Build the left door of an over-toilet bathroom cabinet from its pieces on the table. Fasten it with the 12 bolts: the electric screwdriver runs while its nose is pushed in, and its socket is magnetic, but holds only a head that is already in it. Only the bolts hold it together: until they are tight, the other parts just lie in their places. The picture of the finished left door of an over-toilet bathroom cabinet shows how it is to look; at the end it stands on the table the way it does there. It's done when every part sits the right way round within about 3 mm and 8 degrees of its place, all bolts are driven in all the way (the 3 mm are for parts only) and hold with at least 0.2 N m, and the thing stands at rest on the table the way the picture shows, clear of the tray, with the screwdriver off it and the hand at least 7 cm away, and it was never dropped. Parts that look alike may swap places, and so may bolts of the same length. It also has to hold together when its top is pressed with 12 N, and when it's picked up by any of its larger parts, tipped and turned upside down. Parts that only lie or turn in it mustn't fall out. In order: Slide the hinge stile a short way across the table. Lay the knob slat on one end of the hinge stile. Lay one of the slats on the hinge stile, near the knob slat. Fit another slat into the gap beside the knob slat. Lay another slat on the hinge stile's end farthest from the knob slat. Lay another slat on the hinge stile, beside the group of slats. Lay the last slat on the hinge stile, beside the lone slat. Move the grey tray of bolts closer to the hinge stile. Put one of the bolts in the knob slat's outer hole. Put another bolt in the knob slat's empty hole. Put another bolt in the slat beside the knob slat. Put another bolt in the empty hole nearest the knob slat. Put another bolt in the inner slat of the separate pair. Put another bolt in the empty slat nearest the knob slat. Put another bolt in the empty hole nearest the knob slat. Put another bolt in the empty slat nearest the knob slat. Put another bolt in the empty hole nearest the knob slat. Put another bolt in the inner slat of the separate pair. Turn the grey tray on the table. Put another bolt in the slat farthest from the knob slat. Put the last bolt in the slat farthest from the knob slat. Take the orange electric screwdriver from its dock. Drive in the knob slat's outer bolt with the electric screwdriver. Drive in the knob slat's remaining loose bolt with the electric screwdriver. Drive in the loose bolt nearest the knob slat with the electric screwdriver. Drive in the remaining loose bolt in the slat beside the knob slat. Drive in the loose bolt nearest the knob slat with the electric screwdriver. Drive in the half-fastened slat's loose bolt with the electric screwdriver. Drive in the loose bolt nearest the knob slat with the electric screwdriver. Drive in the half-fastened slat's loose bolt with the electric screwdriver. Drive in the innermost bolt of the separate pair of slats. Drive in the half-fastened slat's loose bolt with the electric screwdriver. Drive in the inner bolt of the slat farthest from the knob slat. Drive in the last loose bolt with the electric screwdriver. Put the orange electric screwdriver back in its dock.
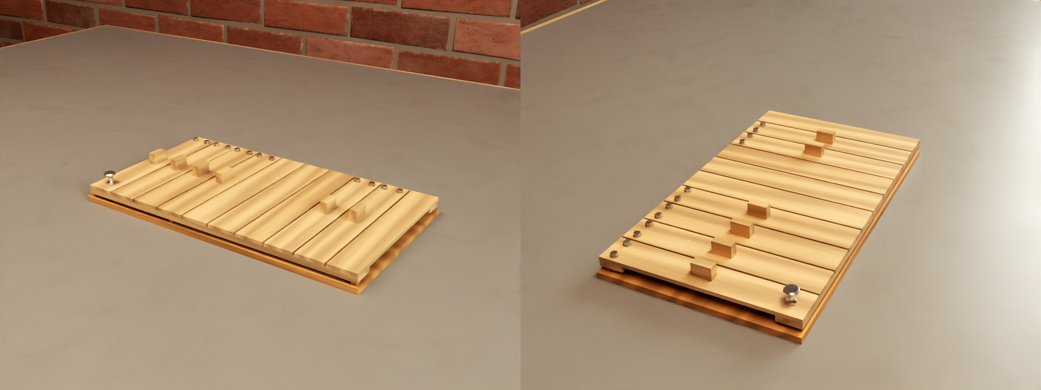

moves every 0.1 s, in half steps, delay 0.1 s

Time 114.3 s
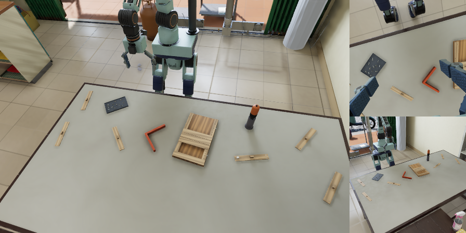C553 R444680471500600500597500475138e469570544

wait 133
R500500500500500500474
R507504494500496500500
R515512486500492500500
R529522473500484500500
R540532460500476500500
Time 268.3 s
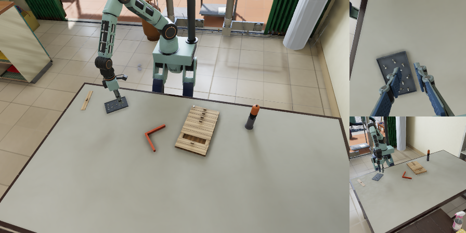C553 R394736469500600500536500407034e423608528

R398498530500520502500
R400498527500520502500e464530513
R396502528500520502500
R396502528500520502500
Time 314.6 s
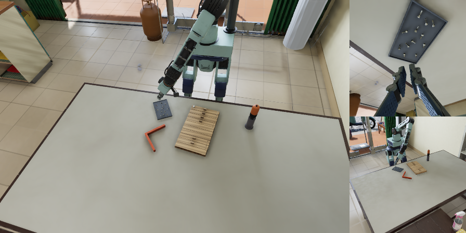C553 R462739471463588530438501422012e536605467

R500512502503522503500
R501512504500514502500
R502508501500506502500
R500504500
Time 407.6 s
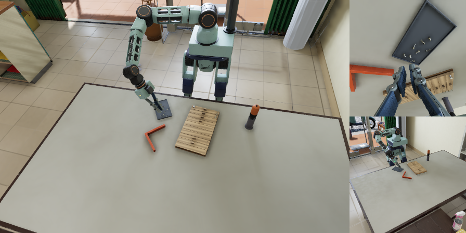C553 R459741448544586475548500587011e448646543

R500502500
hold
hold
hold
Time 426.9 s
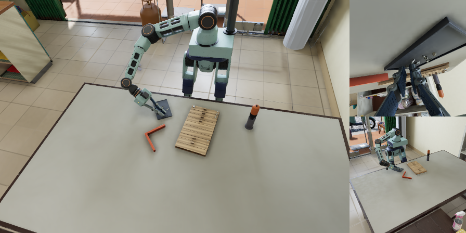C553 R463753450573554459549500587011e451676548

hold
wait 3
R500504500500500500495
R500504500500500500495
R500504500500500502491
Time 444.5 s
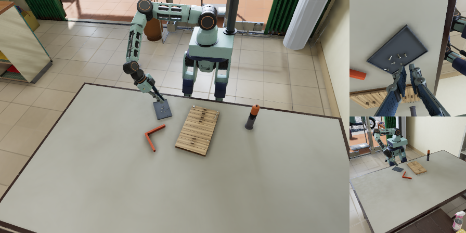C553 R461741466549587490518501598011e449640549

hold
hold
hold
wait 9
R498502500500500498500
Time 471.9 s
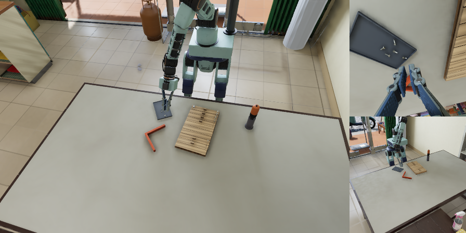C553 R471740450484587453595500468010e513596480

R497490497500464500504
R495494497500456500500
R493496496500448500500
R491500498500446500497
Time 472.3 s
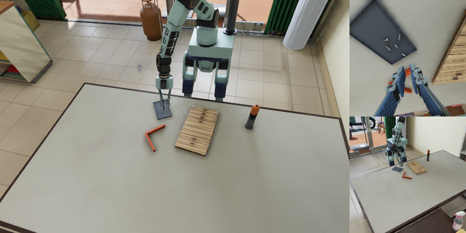C553 R469738449500587450600501501014e506597483

R493502497500448500500
R494506499500452500500
R492508500500458500500
R494510499500468500500
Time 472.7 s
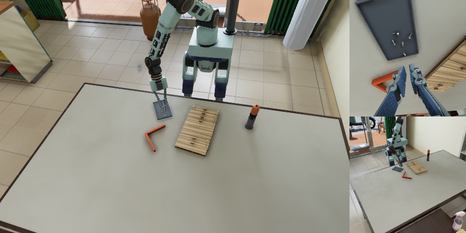C553 R468739449516587453594501533012e501600483

R496510499500478500500
R498510500500486500500
R498508500500492500500
R500506500
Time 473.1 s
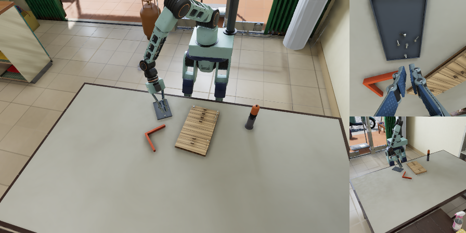C553 R467741449523587456588501548012e497605481

hold
hold
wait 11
R500502500498500499500
R500502500493500497500
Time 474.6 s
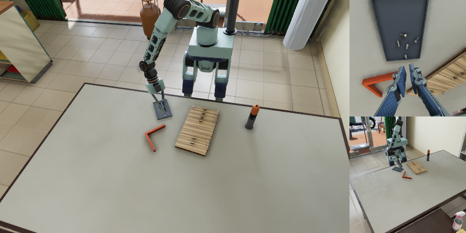C553 R467742448523587456588501548012e497605481

R499508502486500493500
R501514504478500487500
R499522504471500482500e432552516
R499526504464500480500
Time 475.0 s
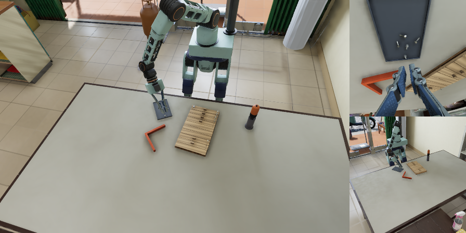C553 R467744449528581448588501548012e490609483

R497526505463500482500
R497524505470502484500
R499524502478502487500
R498522500486500493500
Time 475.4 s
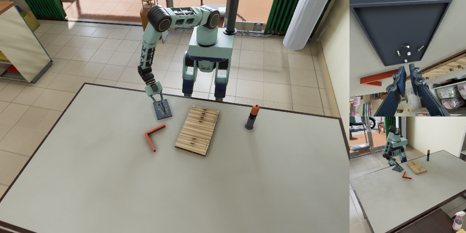C553 R466749449537561430588501548012e473624489

R500516498493500497500
R500508500
R500504500
hold
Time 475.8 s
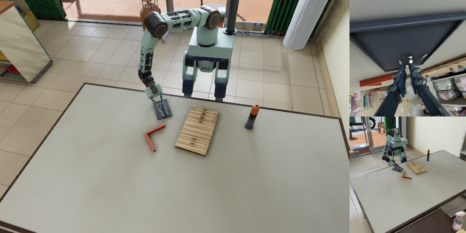C553 R466753449540555426588501548012e469631491

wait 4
R500504500500500500494
R500504500500500500494
R500504500502500501495
R500502500502500501500
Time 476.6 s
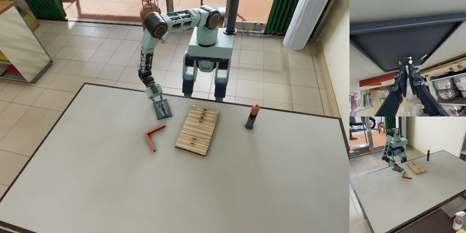C553 R466753449540554426588500548007e469632491

hold
hold
hold
hold
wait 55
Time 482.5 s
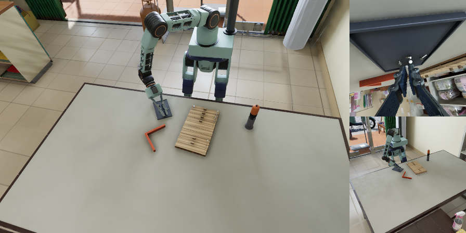C553 R466753449540554426588501548006e469631491

R498500500
R498492500
R500482502
R504468501
R508458498502504501500
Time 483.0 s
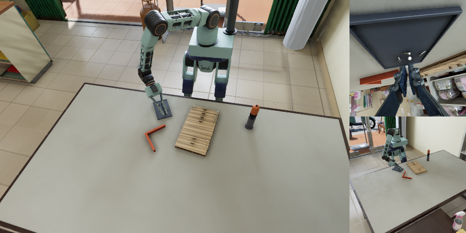C553 R466750449539555426588501548006e469629491

R519458495509510504500
R536462487514516507500
R555472479521522510500
R570482473529530510500
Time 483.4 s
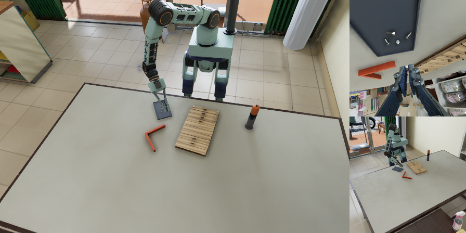C553 R472741448530562427592501539006e477616490

R580490473535536510500
R584496472537538508500
R585498470538538505500
R585498468540538503500
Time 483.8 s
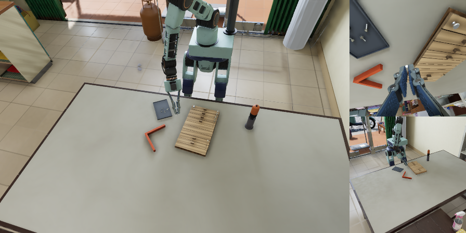C553 R490739442507581441599500513006e501598484

R583496466539538501500
R578496465538538497500
R576496466538540495500
R572498467537540493500
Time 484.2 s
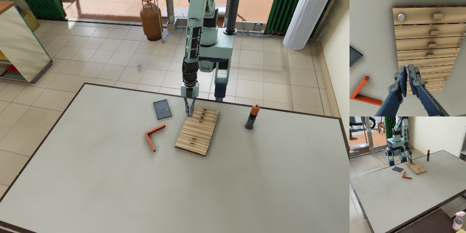C553 R510738434493595471598500479006e523589484

R572498465537538489500
R572498467536538486500
R571498469535538482500
R568504474533536482500
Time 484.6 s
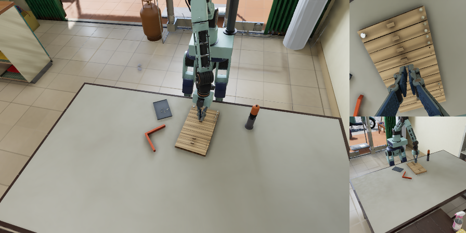C553 R525737427497600496589501455006e519593480

R557514479527530483500
R544520486519524485500
R531522491512516489500
R515522494504508493500
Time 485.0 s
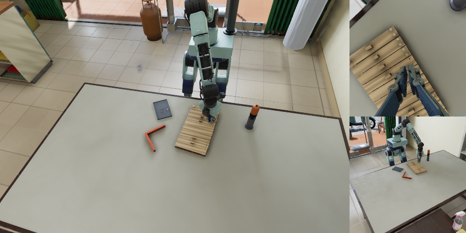C553 R537740422511598515577501436006e517607470

R505518497501504496500
R500512498
hold
hold
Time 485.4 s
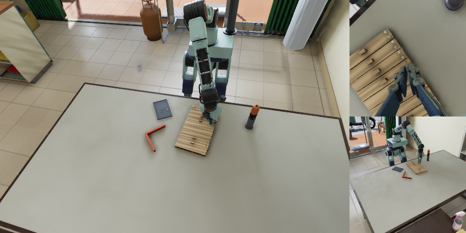C553 R538743422513598515576500435006e516609469

hold
hold
R500502500
hold
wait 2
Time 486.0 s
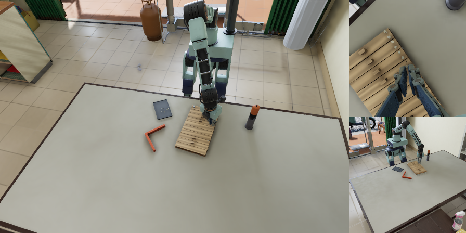C553 R538743422513598515576500435006e516609469

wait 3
R503504503
R506508507
R508510506
R507510504
R505510503
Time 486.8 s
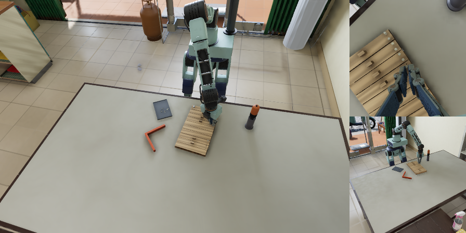C553 R539744423513598515576500435006e517610469

R500510502
R500510500
R500510500
hold
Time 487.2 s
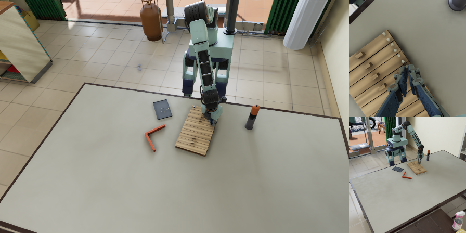C553 R540746423513598515576500435006e517611468

hold
hold
hold
hold
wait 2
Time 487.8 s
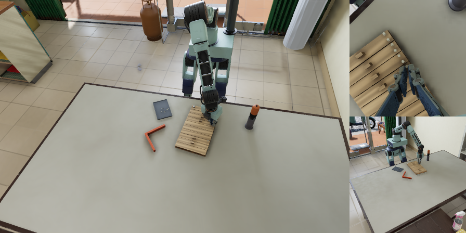C553 R540746423513598515576500435006e517611468

R500504500
R500498500
hold
R502498501
R502502501
